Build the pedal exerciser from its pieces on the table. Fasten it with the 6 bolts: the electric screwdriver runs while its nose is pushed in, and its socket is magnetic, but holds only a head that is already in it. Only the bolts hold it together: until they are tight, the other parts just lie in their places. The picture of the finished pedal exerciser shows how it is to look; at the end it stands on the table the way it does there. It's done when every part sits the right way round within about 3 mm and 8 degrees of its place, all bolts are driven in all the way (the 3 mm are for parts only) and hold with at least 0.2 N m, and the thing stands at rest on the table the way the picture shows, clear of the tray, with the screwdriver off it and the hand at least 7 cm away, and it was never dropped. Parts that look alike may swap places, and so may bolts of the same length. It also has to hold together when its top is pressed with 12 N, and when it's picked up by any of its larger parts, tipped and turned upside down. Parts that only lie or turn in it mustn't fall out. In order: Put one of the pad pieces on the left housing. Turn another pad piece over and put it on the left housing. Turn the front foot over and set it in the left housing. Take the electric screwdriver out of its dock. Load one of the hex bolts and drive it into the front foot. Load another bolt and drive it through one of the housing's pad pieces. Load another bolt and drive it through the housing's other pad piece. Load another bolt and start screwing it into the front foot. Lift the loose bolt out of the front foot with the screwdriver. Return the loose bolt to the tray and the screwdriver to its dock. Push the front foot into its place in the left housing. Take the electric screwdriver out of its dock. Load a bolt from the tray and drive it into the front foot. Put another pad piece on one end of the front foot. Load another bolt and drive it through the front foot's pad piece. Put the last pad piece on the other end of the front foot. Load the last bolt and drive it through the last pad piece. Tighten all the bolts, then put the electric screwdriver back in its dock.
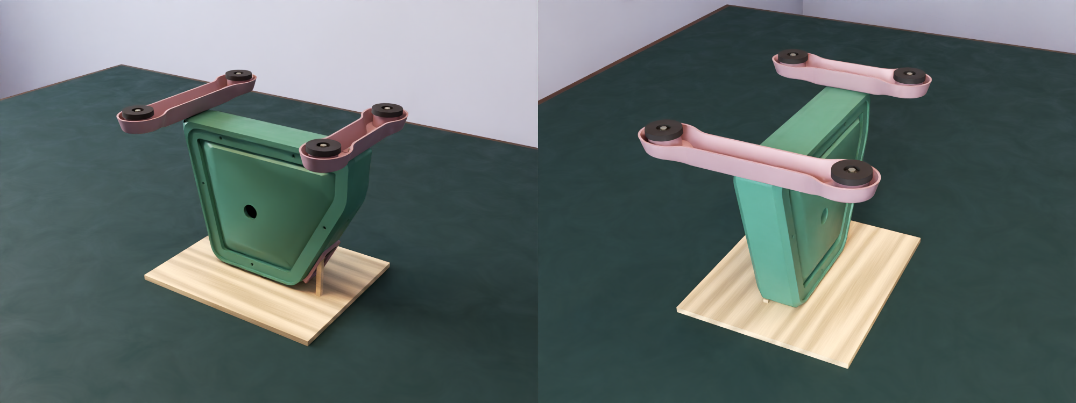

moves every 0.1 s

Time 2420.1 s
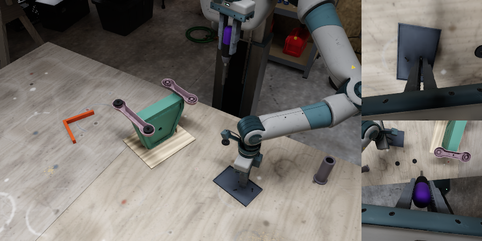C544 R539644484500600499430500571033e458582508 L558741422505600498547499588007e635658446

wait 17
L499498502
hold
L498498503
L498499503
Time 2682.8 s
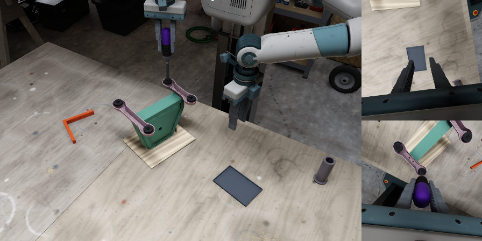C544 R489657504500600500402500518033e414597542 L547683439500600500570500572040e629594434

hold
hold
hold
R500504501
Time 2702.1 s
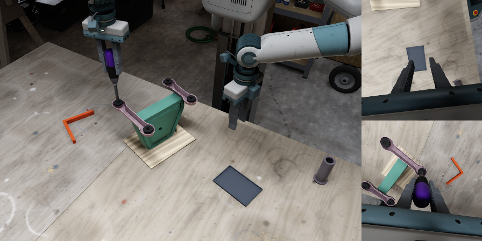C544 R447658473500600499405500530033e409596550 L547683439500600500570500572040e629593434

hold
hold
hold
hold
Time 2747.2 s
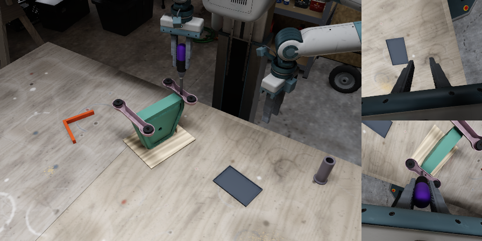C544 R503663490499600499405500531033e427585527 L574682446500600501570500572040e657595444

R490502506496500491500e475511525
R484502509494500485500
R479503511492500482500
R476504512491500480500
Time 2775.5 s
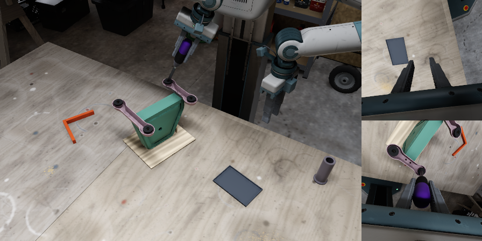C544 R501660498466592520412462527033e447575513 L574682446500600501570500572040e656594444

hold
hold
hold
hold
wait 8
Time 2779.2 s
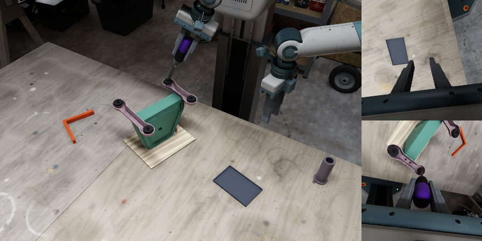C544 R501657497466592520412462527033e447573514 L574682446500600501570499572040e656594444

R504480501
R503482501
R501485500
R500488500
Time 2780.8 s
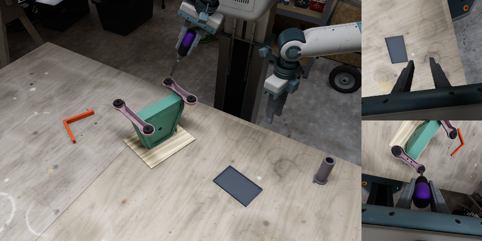C544 R505651495467592519411462527033e452569512 L577682444501600500570499572040e660594442

B499543500
B499550500
B499556500
B499561500
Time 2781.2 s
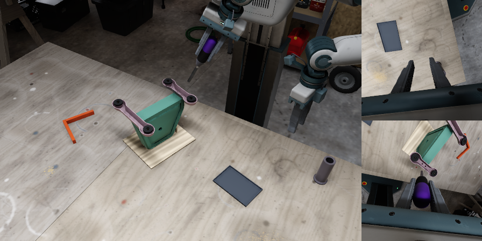C544 R523651485466592520412462527033e469569502 L595682434500600500570499572040e677594432

B499564500
B499566500
B498566500
B499565500
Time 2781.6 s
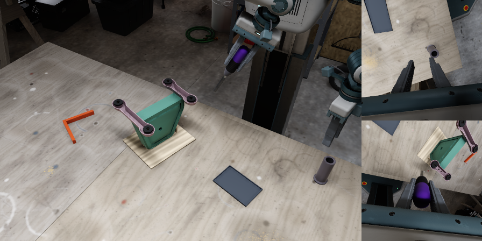C544 R546651471466592520412462527033e492569489 L618683420500600501570499572040e700594418

B499561500
B499556500
B499550500
B499542500
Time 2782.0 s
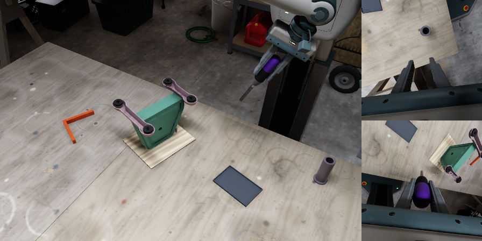C544 R567651459466592520412462527033e512569477 L639683409500600501570500572040e720594406

B499534500
B500524500
B500515500
hold
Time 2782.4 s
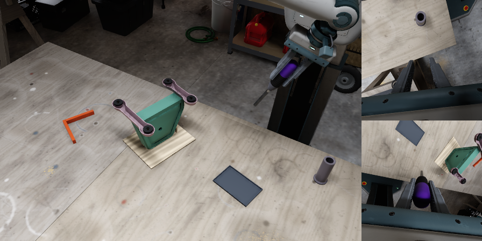C544 R576651454466592520412462527033e521569472 L648683403500600501570500572040e729594401

hold
hold
hold
hold
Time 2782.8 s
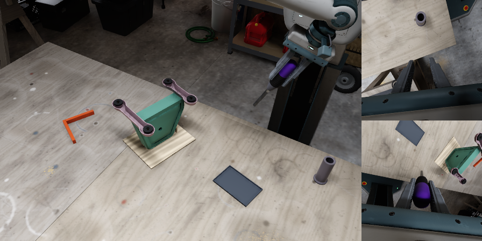C544 R575651454467592519411462527033e521569472 L647682403500600500570499571040e730594401

hold
hold
hold
hold
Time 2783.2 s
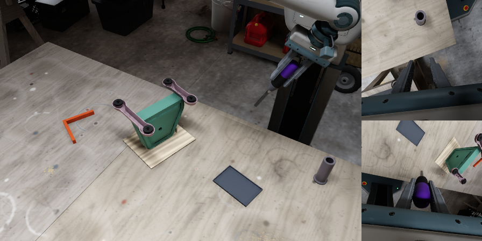C544 R576651454466592520412462527033e522569471 L648683403500600501570500572040e730594401

hold
hold
hold
hold
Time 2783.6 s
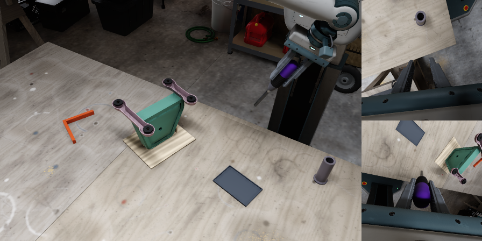C544 R576651454466592520412462527033e522569471 L648682403500600501570499571040e730594401

hold
hold
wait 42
R502499500 L500498500
R506501498499500499500 L502497496
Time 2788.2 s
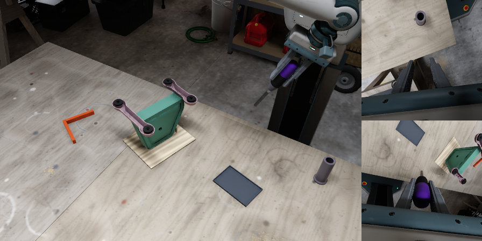C544 R576651454466592520412462527033e522569471 L648683403500600501570499572040e730594401

R515504493498500497500 L505494490
R524506488497500495500 L510491483
R535510481496500493500 L515487474
R544513474495500492500 L519484466
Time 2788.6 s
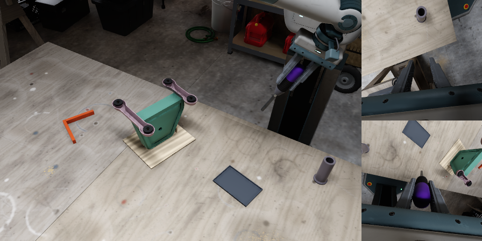C544 R582653450470594517410466528033e525572469 L650681398500600501570499572040e733594403

R551516469494500490500e527518480 L521481461
R554516467493500489500 L522479457
R556515466492500488500 L523478456
R557515466492500488500 L524476456
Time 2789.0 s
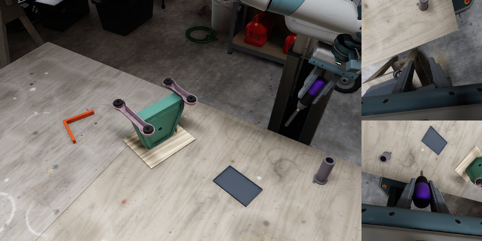C544 R598659440481597512407478530033e533577463 L657675385500600501570499572040e738593406

R557515465492500488500 L522478461
R557517466493500488500 L519481466e504494504
R552519469493500489500e529523486 L515486474
R546522474494500491500 L511490481
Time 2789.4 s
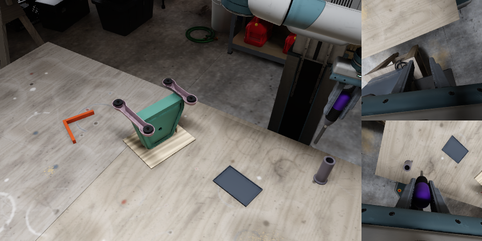C544 R616664429493600505405492531033e543585457 L664669373500600501570500572040e741591408

R535521480495500493500 L506493489
R525520487496500495500
R514516493 L501497499
R507513499
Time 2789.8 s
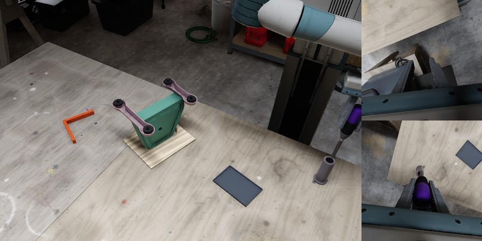C544 R626671423499600500405499531033e548590455 L665668370500600501570500571040e741590408

R502508502499500499500
hold
R500500502
hold
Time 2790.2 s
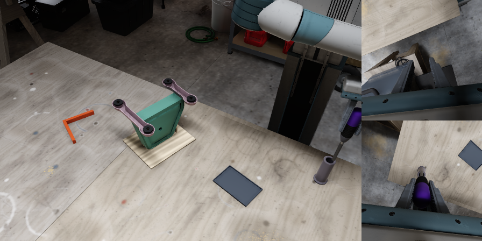C544 R626674423500600500405500531033e548592455 L665668370500600500570500572040e741590408

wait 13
R500499503
R500500506
R501505510
R502510514
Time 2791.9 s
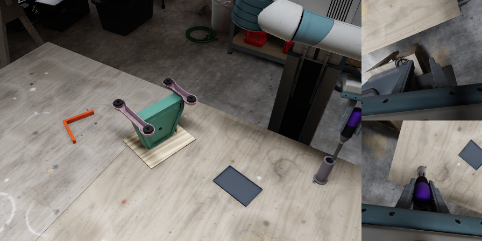C544 R627674424500600500405500531033e548592455 L665668370500600501570500572040e741590408

R503519515
R503527513
R502536510
R501542506
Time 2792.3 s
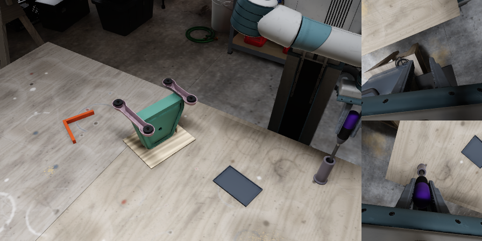C544 R627681428500600500405500531033e549597454 L665668370500600500570500572040e741590408

R501545503
R500545502
R500541502
R500534503
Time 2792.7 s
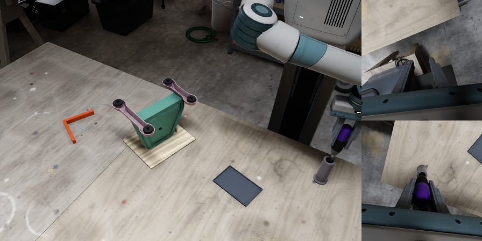C544 R628697428500600500405500531033e550606454 L665668370500600501570500572040e741590408

R500524502
R500516502
R500508502
R500503502
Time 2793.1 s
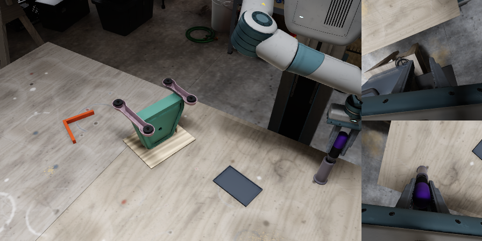C544 R628704428500600500405500531033e551611454 L665668370500600500570500572040e741590408

hold
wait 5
R499499502
R499500501
R499502502
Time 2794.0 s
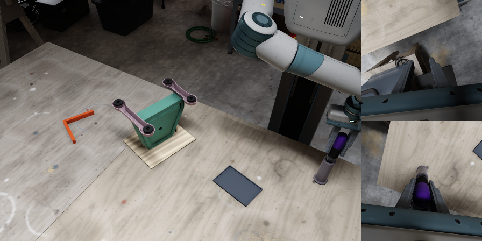C544 R628704429500600500405500531033e551611454 L665668370500600501570500572040e741590408

R499503501
R499504502
R499504501
R499504501
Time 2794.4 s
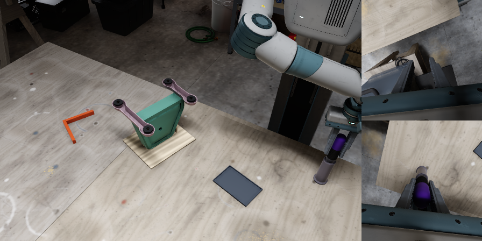C544 R627706429500600500405500531033e551612454 L665668370500600501570500572040e741590408

R500497502
hold
hold
hold
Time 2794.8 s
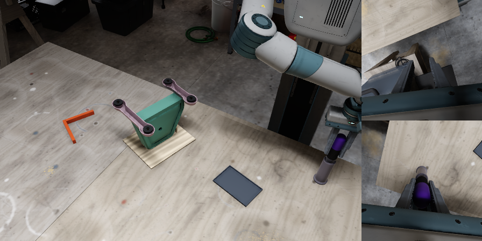C544 R627706429500600500405500531033e551612454 L665668370500600501570500572040e741590408

hold
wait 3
R500499502500500499529
hold
hold
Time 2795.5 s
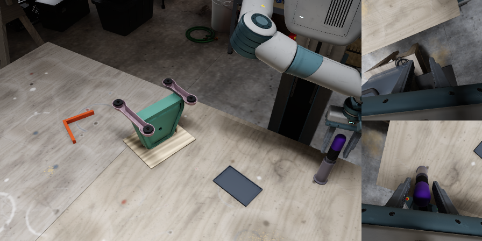C544 R628706429500600500405500531062e550612454 L665668370500600500570500572040e741590408

R500499501500500500500
hold
hold
hold
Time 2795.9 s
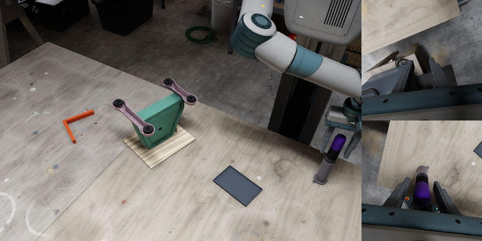C544 R628706429500600500405500531062e550612454 L665668370500600501570500572040e741590408

R499499502
hold
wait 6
R500498501
R500496501
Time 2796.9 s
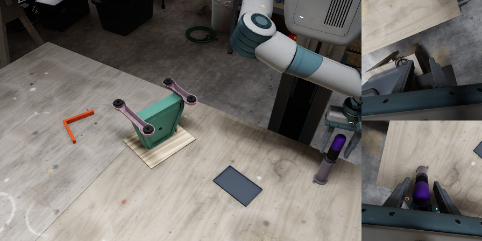C544 R628706429500600500405500531062e550612454 L665668370500600501570500572040e741590408

R500492501
R499488501
R499484501
R499480501
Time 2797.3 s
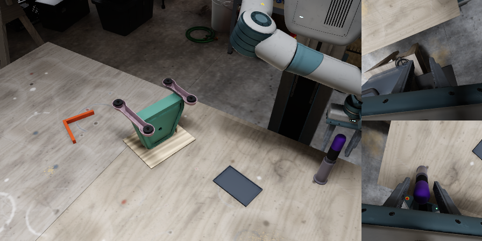C544 R628704429500600500405500531062e550610454 L665668370500600501570500572040e741590408

R500477501
R500475501
R500475501
R500475502
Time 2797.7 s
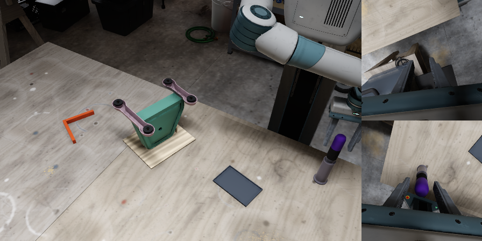C544 R627697428500600499405500531062e549606454 L665668370500600501570500572040e741590408

R500475502
R499474502
R499474502
R499473501
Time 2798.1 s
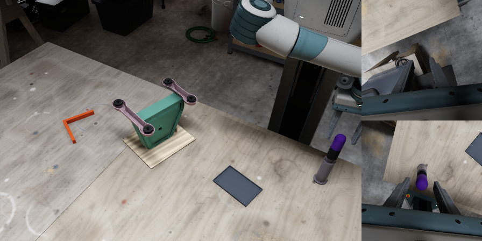C544 R628689429500600500405500531062e548601454 L665668370500600501570500572040e741590408

R499473501
R500474502
R500475501
R500478502
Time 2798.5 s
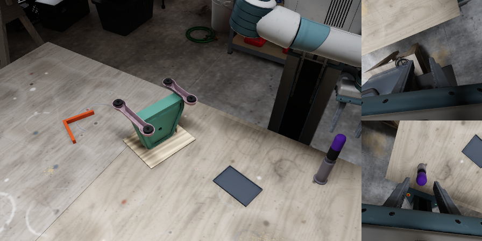C544 R627680429500600499405500531062e548596455 L665668370500600501570500572040e741590408

R500482501
R499486501
R500491501
hold
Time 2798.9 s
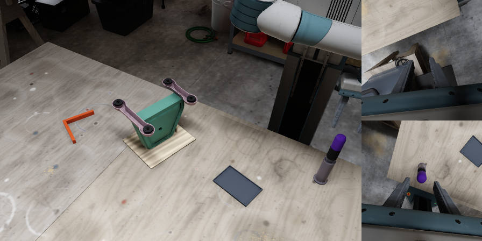C544 R627676428500600500405500531062e548593455 L665668370500600501570500572040e741590408

hold
hold
hold
hold
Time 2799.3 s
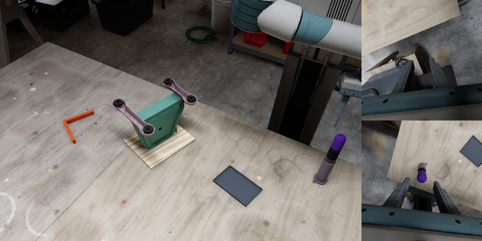C544 R628675428500600500405500531062e548593455 L665668370500600501570500572040e741590408

hold
hold
hold
hold
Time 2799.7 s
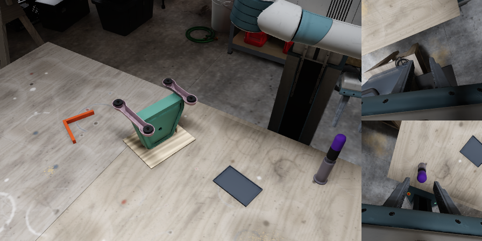C544 R628675428500600500405500531062e548593455 L665668370500600501570500572040e741590408

done
